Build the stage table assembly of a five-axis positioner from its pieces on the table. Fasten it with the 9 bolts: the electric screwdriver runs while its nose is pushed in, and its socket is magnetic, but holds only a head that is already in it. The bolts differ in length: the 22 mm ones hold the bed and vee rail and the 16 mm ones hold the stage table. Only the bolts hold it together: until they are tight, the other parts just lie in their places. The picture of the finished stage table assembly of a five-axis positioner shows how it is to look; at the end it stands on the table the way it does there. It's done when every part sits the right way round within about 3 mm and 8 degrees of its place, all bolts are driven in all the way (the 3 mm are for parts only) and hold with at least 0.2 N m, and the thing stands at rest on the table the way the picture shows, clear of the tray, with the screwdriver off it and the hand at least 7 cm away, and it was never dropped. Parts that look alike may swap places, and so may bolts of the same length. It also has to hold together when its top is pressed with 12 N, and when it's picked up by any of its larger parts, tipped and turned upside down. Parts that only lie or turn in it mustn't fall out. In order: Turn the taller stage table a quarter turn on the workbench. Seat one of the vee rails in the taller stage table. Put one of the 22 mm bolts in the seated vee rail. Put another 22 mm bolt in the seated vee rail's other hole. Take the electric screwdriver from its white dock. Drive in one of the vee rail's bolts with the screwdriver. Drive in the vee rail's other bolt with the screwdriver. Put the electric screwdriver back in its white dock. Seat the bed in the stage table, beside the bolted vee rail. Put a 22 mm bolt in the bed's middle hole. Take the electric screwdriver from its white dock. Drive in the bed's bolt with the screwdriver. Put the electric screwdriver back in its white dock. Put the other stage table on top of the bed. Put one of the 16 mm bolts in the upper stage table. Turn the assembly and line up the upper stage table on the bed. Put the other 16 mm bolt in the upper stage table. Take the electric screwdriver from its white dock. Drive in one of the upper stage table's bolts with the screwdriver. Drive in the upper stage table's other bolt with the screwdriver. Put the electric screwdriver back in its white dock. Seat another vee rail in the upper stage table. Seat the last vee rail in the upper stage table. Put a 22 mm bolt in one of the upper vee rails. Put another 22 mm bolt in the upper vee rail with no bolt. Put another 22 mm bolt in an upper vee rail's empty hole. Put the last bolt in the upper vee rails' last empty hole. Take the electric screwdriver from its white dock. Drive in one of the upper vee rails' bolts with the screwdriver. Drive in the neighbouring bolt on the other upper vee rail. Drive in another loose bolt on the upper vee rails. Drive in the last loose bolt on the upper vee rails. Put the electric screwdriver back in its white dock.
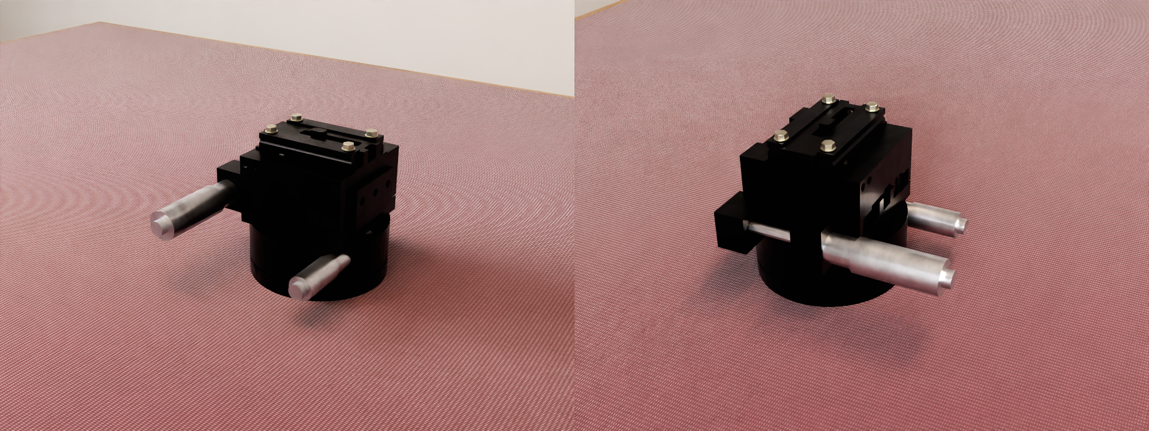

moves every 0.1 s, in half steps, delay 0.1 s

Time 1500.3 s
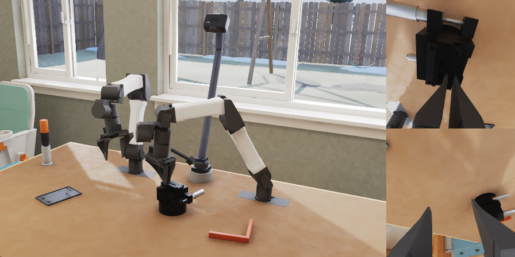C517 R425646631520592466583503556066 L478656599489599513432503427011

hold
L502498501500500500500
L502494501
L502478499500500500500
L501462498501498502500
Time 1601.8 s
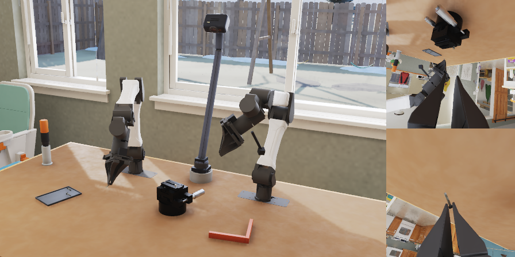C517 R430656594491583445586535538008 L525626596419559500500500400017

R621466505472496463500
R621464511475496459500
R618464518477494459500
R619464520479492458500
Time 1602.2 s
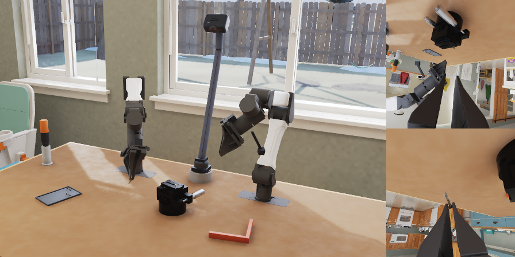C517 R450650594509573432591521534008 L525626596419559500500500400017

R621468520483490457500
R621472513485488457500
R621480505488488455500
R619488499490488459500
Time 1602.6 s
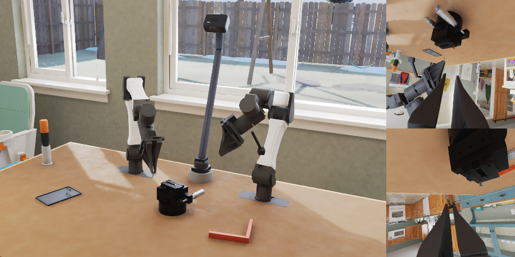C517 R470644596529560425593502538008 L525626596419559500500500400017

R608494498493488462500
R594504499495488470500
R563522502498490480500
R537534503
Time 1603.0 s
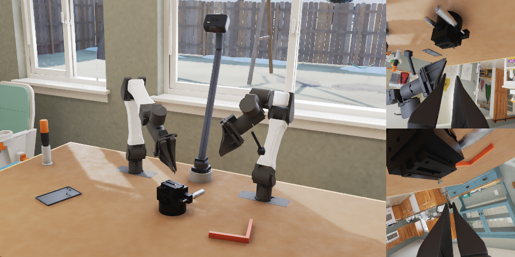C517 R489643596546547425588484544008 L525626596419559500500500400017

R518538505
R511534503
R506522500
hold
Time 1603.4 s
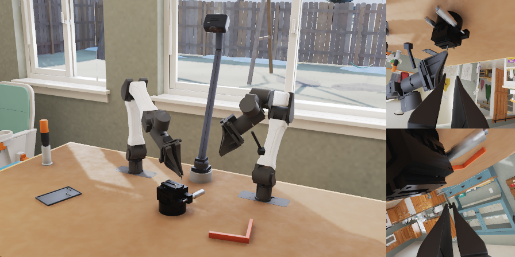C517 R493648596550545426586480546008 L525626596419559500500500400017

R502506501
hold
hold
hold
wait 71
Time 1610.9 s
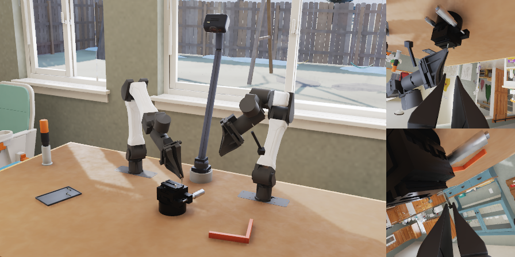C517 R493649596550545426586480547008 L525626596419559500500500400017

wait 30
R500506500
R499510498
R499510498
R498510499500502500500
R498510499
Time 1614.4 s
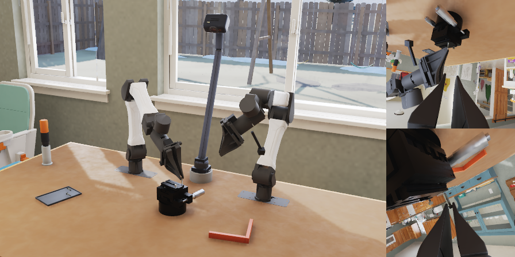C517 R493650596550545426586480546008 L525626596419559500500500400017

R495512497
R495512497
R498510499
hold
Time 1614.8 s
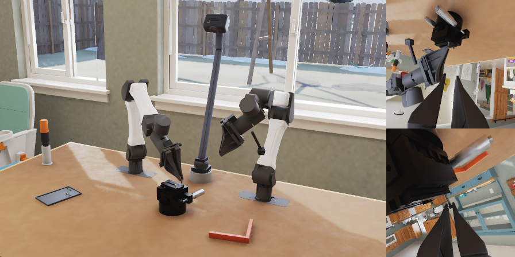C517 R493651596549545426587480546008 L525626596419559500500500400017

hold
hold
hold
hold
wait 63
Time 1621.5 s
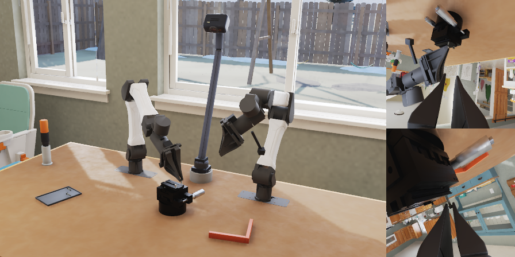C517 R493652596549545426587480546008 L525626596419559500500500400017

hold
hold
hold
hold
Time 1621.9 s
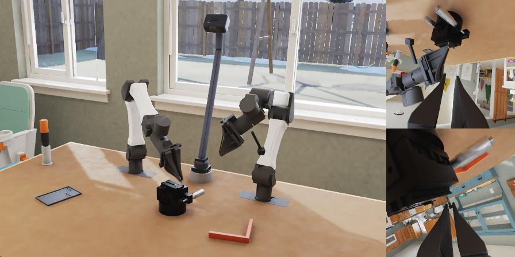C517 R493652596549545426587480546008 L525626596419559500500500400017

hold
hold
hold
hold
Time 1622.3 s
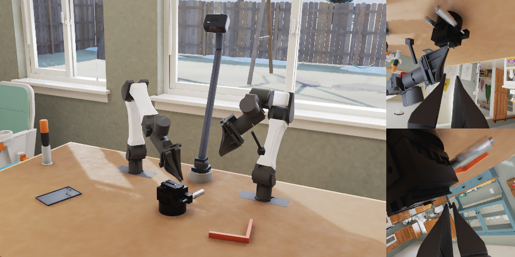C517 R493652596549545426587480546008 L525626596419559500500500400017

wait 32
R499496498
R499484498
R498478494
R500478494
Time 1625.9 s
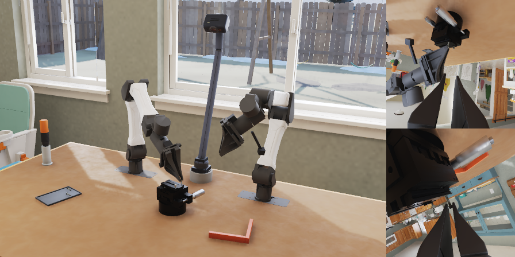C517 R493651596549545426587480546008 L525626596419559500500500400017

R502484493
hold
hold
R499494498
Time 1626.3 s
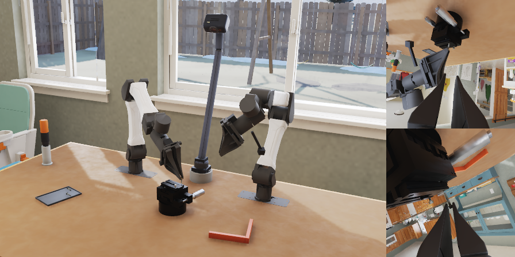C517 R493649595549545426587480546008 L525626596419559500500500400017

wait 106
R500498500
R502504501
R501510504500500500500
R504514505
R504516505500498500500
R505514503
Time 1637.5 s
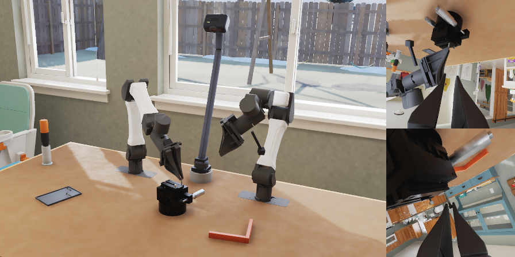C517 R493650595549545426587480546008 L525626596419559500500500400017

hold
R501514504
hold
hold
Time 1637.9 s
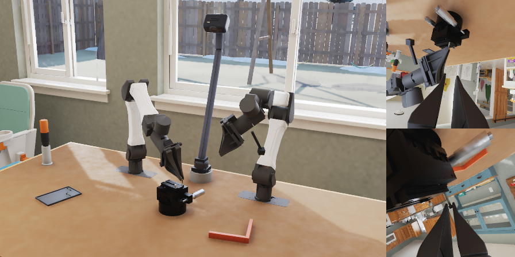C517 R494650595550543425586480546008 L525626596419559500500500400017

hold
hold
hold
hold
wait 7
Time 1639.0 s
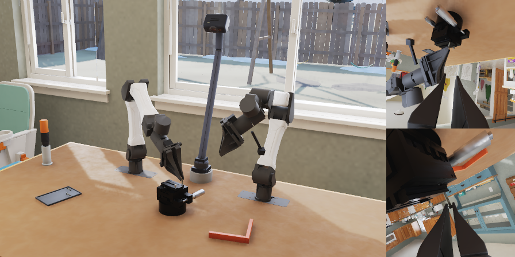C517 R494650595550543425586480547008 L525626596419559500500500400017

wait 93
R499512504
R498502501504500501500
R498490499
R496486499504500501500
R496488499502502501500
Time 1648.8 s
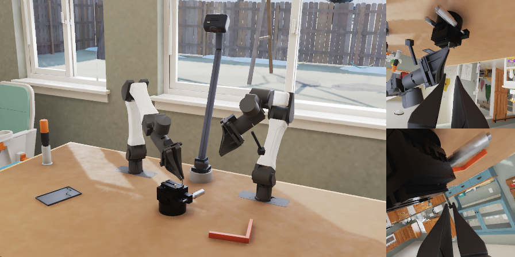C517 R493650595550545426586480546008 L525626596419559500500500400017

hold
hold
hold
hold
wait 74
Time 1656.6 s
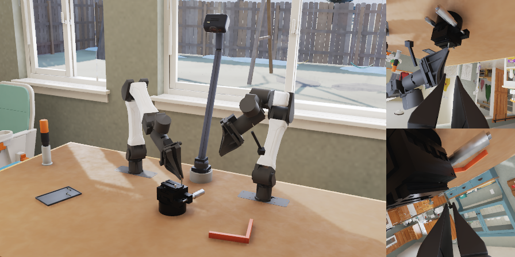C517 R493650595549546426587480545008 L525626596419559500500500400017

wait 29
R498492499
R498498499
R498504501
R498510501
R498514501
R498512501
R498510499
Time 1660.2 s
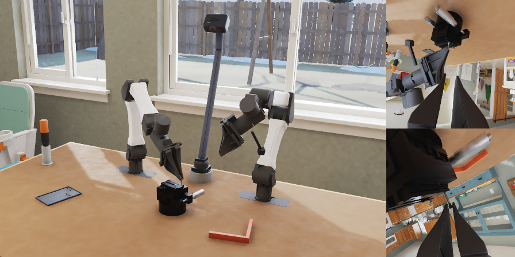C517 R493651596549545426587480546008 L525626596419559500500500400017

hold
hold
hold
hold
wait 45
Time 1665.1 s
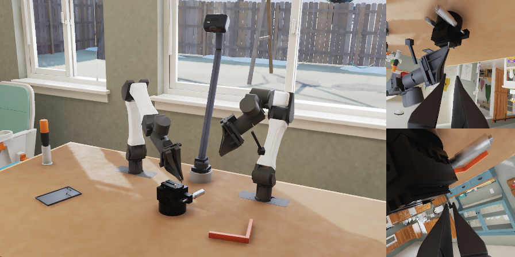C517 R493651596549545426587480546008 L525626596419559500500500400017

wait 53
R499508498
R499510498
R499512498500500500500
R499510498
R499510498
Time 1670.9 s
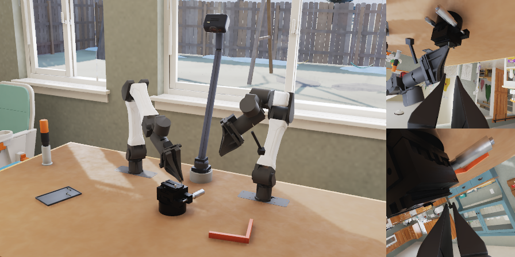C517 R493652595549545426587480546008 L525626596419559500500500400017

R499510498
R499510498
hold
hold
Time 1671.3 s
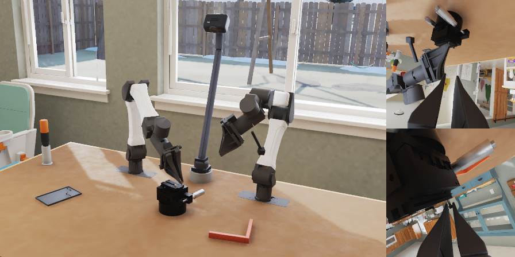C517 R493654595549545426587480546008 L525626596419559500500500400017

hold
hold
hold
hold
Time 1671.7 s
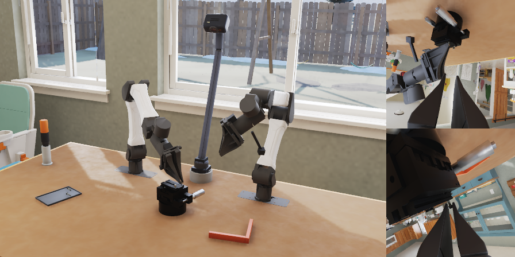C517 R493654595549545426587480546008 L525626596419559500500500400017

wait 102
R499502498500500500515
R499502498500500500504
hold
hold
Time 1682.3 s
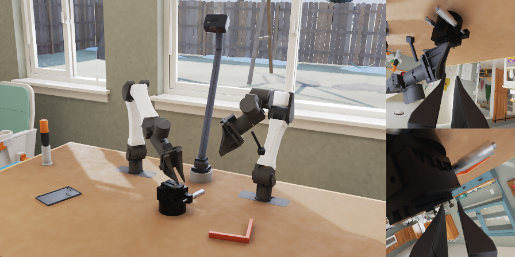C517 R493654595549545426587480546013 L525626596419559500500500400017

hold
hold
hold
hold
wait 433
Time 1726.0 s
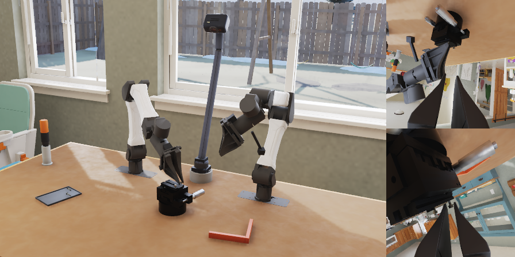C517 R493654595549545426587480546012 L525626596419559500500500400017

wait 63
R500500500
R497490505
R495478510
R492466515
R486456515
R479454515501504498500
